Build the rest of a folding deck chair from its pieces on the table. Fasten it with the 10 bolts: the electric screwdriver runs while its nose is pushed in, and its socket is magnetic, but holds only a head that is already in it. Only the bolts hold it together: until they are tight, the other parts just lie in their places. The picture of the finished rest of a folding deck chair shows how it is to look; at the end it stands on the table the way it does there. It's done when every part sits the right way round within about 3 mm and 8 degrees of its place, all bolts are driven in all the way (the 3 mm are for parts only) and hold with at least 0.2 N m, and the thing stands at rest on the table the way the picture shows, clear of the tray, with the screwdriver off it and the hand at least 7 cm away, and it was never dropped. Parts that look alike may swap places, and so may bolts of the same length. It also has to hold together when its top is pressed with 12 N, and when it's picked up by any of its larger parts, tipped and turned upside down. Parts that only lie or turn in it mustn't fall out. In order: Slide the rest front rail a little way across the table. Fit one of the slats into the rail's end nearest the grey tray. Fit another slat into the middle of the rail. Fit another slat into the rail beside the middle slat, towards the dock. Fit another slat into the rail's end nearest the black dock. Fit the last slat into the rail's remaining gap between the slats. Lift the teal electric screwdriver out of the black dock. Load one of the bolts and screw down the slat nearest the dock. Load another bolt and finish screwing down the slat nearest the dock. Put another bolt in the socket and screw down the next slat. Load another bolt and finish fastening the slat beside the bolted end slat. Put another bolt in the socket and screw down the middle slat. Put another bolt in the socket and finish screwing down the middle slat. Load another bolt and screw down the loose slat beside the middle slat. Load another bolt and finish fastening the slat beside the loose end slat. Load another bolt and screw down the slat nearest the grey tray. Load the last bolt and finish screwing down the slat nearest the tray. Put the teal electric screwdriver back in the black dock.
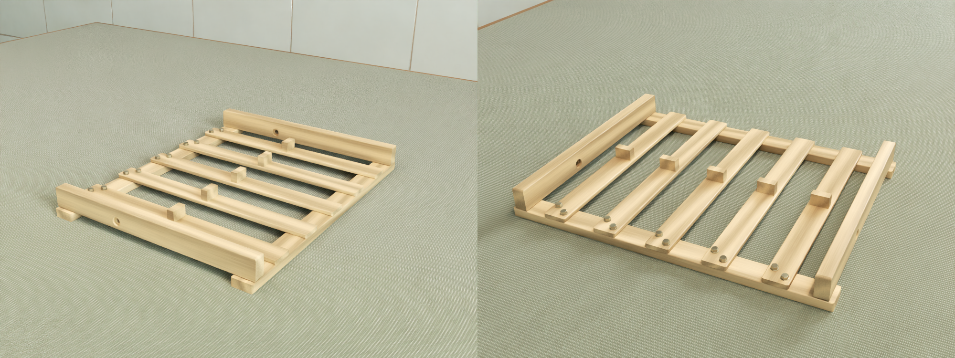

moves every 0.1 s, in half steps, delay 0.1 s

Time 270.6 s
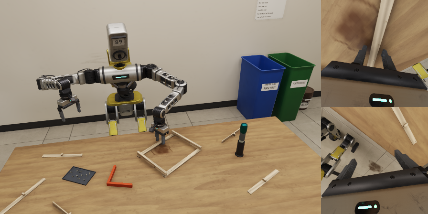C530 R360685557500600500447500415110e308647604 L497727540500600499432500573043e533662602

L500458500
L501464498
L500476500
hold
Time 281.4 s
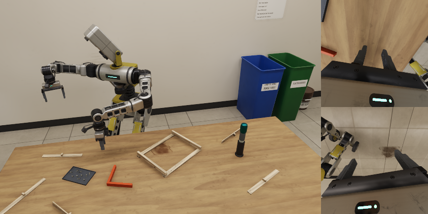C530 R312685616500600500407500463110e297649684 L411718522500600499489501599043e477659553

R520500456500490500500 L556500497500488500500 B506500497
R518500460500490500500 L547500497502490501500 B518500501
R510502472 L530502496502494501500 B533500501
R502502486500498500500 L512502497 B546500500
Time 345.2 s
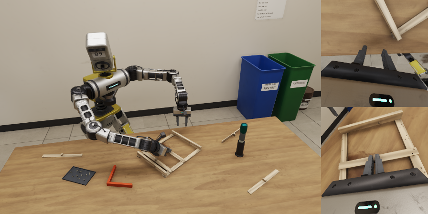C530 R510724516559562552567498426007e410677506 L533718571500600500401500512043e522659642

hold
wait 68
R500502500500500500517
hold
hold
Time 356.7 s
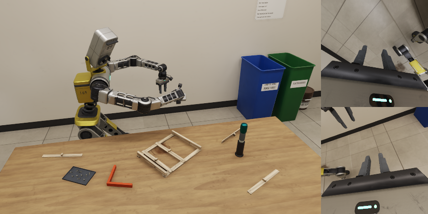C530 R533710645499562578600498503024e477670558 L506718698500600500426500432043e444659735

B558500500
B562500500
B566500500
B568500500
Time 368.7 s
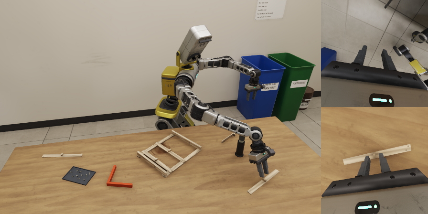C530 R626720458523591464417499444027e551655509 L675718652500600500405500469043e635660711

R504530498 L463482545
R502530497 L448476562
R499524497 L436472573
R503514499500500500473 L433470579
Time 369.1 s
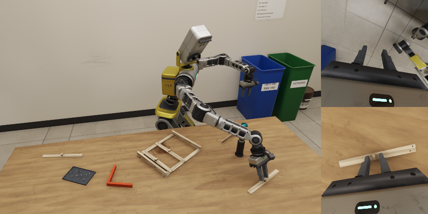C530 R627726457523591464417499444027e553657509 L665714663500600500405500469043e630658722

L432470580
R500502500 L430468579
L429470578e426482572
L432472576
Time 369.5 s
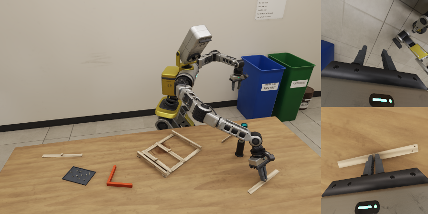C530 R627727457523591464417499444007e554658510 L652708678501600500405501469043e616656741

L445476563
L459482548
L475488529
hold
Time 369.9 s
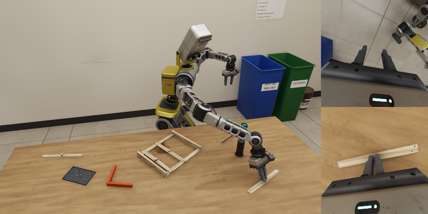C530 R627727457523591464417499444007e554657510 L640703692500600500405500469043e601653752

R500492500
R500480500
R500460500
R500446500
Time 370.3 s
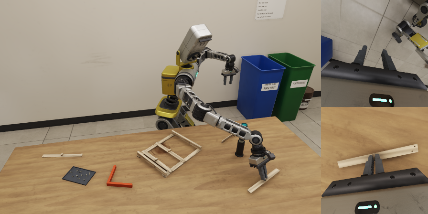C530 R627724457523591464417499444007e553656509 L639702693500600500405500469043e599653753

R500446500
R500458500
R498476499
hold
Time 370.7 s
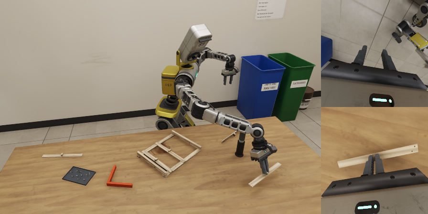C530 R627714457523591464417499444007e551652509 L639702693500600500405500469043e600653753

hold
hold
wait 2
R497500498 L501500498 B500500496
R485500493500502500500 L504500493500502500500 B499500488
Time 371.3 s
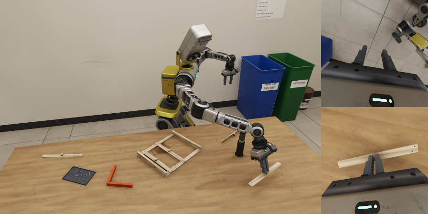C530 R627713457523591464417499444007e551652509 L639702693500600500405500469043e600653753

R469500486500504500500 L509500482500506500500 B499500478
R456500481500506500500 L511500474500508500500 B499500469
R450500479500508500500 L512500470500508500500 B499500461
R451500481500508500500 L511500472500506500500 B499500454
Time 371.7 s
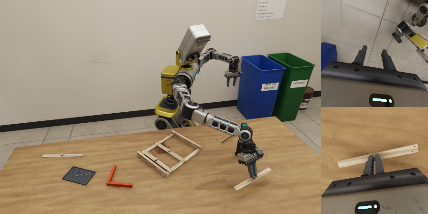C530 R605713448518591462412498453007e538652507 L644702681500600500402500481043e610653747

R453500483500508500500 L511498474500506500500 B498500447
R455500488500506500500 L509500475500506500500 B498500440
R454498490500506500500 L505500476501506498500 B498500434
R458500494500506500500 L504500476501506498500 B498500429
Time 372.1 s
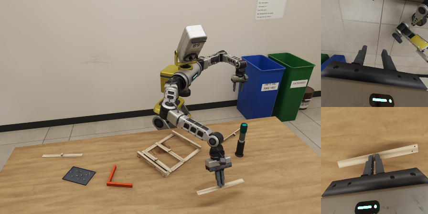C530 R561713438510591459403498474007e509652510 L650702656500600500400500502043e630654729

R466500496500506500500 L502500480500506500500 B498500426
R471500500 L500500484 B497500423
R477500502500502500500 L500500486498504500500 B497501420
R480500502500504500500 L499498490 B497501419
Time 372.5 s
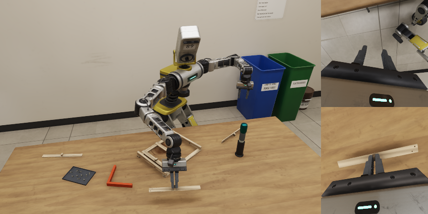C530 R506713439498591458400498500007e475653521 L650702626500600501404500528043e649654701

R488500501 L498500494500502500500 B498500419
R494500500 L498500496 B498500420
R498500500 B498500421
R506498499 L503500504 B497500424
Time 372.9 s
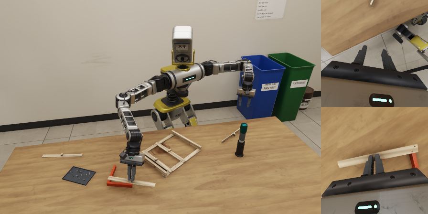C530 R455714453488591460403498526007e446653542 L642702598500600500415500552043e661654670

R513500495500498500500 L504500507500498500500 B497500428
R518500491500496500500 L505500511500496500500 B498500433
R525500486500496500500 L509500514 B499500438
R530500482500496500500 L510500515500496500500 B499500445
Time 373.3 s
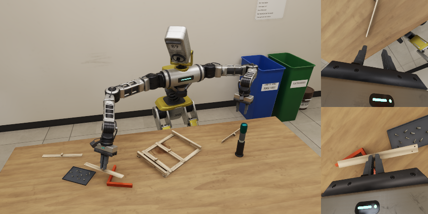C530 R423713471481591462410499543007e427653563 L633702580500600500425500567043e664654644

R531500480500494500500 L512500519500494500500 B498500452
R533498475500494500500 L514500520498494501500 B498500459
R535500472500494500500 L516500521498494501500 B499500467
R540500468500494500500 L517500522500492500500 B499500476
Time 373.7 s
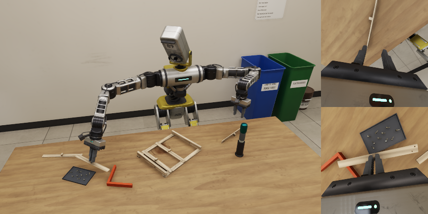C530 R403713486477591465415499553007e419653576 L625702569500600500434500575043e664654630

R542500465500492500500 L519500524502492499500 B500500485
R543500466500492500500 L520500525500492500500
R541500467500492500500 L519502523500492500500
R535498473498494501500 L516502521500494500500
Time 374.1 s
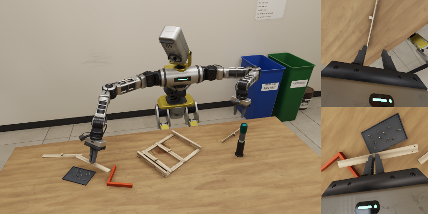C530 R406714484477591465414499552007e420653575 L626702571500600500432500574043e664654631

R519500485e512492485 L509500514
R508500495500498500500
hold
hold
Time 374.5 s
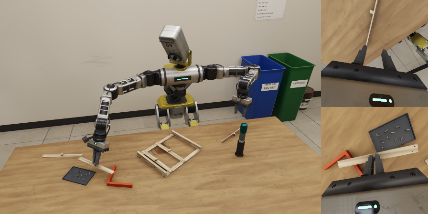C530 R410713481478590464413499550007e423652572 L628702573500600500431500572043e664653635

R500500500
hold
hold
L500500500
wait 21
R512500504500498500500
R534500512500496500500
R557498518500486500500
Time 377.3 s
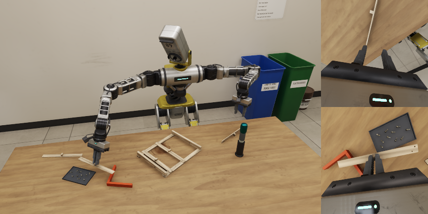C530 R411713481478591463413499549007e423652572 L628702573500600500431500572043e664653635

R580498525500468500500
R588498530500454500500
R585498529502444499500
R578498526502438499500
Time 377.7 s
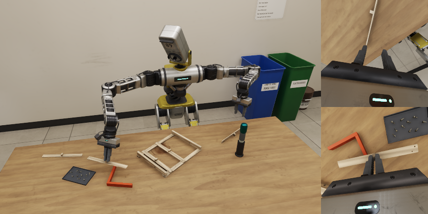C530 R427713486486590459404498529007e419651578 L628702573500600500431500572043e664653635

R575498526501436497500
R575498526501438497500
R577498527500438500500
R575498528500438500500
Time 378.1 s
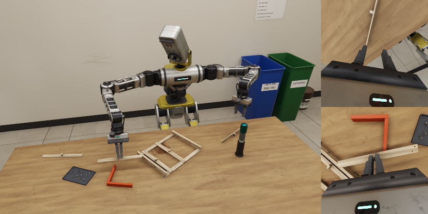C530 R444712492507591458402499483007e416652582 L628702573500600500431500572043e664653635

R575498528502438499500e502496496
R577500527502438499500
R574500527500436500500
R570500529500436500500
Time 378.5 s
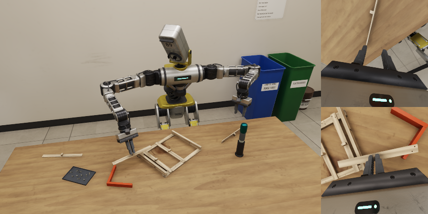C530 R458712497523591464417499445007e416652581 L628702573500600500431500572043e664652635

R571496530500438500500
R573496532500438500500
R573498532502438499500e523496469
R570498529502438499500 Le500506500
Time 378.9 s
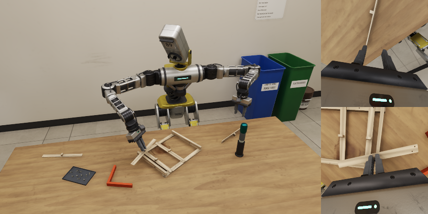C530 R476712505538591481457499410007e419653577 L628702573500600500431500572043e664652635

R569500530500438500500e530500462
R568500533500438500500
R568496533500438500500
R566502534502438499500
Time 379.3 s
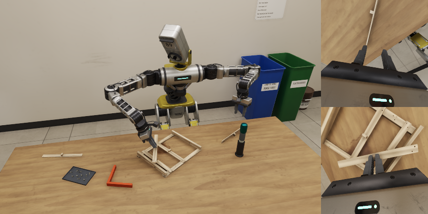C530 R491711511542591500502499400007e426652569 L628702573500600500431500572043e664652635

R565500532500438500500
R568498533500440500500
R576498534500442500500e560496457
R573508532500454500500 Le500508500
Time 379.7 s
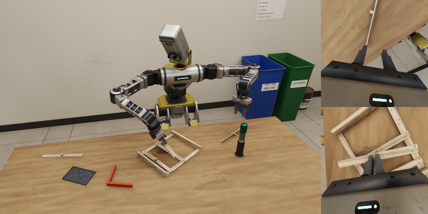C530 R506711519537591520547500412007e436654560 L628702573500600500431500572043e664652635

R557520523500470500500e545506474
R535530514500486500500
R518534505
R507542503
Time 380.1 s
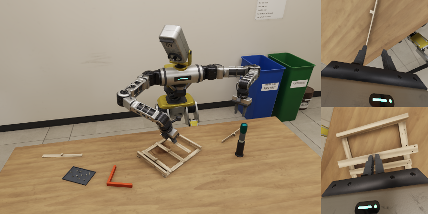C530 R519715524531591529568500427007e447654553 L628702573500600500431500572043e664652635

R503538501
R501526502500500500500
R500512500
hold
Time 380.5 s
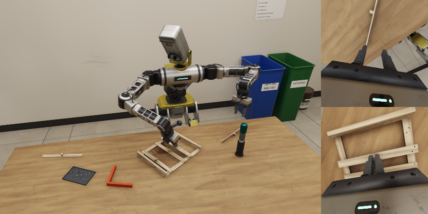C530 R520722524531591529568500427007e448658553 L628702573500600500431500572043e664652635

hold
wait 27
R501500502
R502502503501500497500
R500506504500500496500
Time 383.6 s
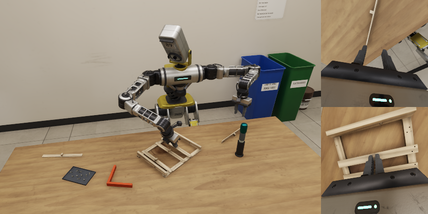C530 R520723524531591529568500427007e448658553 L628702573500600500431500572043e664652635

R499506503
R500504500
R500506500
R500506500
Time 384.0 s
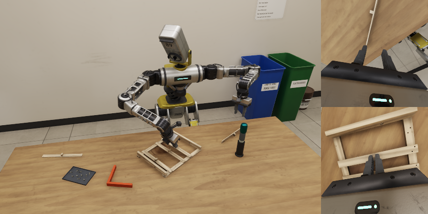C530 R520724525533590528568498427007e447659553 L628702573500600500431500572043e664652635

R500504500
hold
hold
hold
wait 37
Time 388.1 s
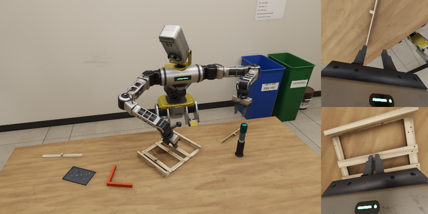C530 R520725525533590528568498427007e447659553 L628702573500600500431500572043e664652635

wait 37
E506501
E525504
E553508
E585512
E614516
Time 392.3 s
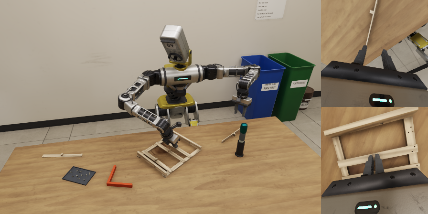C530 R520725525533590528568498427007e447659553 L628702573500600500431500572043e664652635

E636519
E651522
E657523
E654522
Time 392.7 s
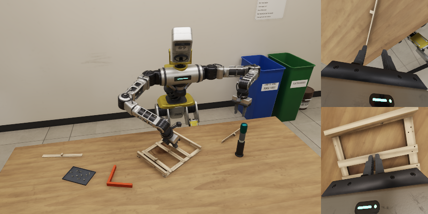C530 R520725525533590528568498427007e447659553 L628702573500600500431500572043e664652635

E641520
E619517
E591513
E557508
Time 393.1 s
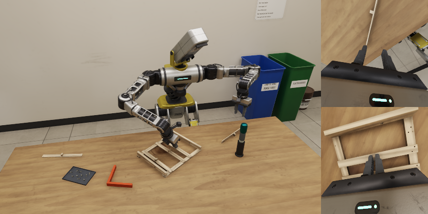C530 R520725525533590528568498427007e447659553 L628702573500600500431500572043e664652635

hold
hold
hold
hold
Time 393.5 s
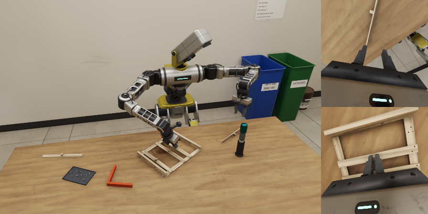C530 R520725525533590528568498427007e447659553 L628702573500600500431500572043e664652635

hold
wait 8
R500502500500500500517 L498504494501504502503
L495510484505512503500
L490516477510524510493
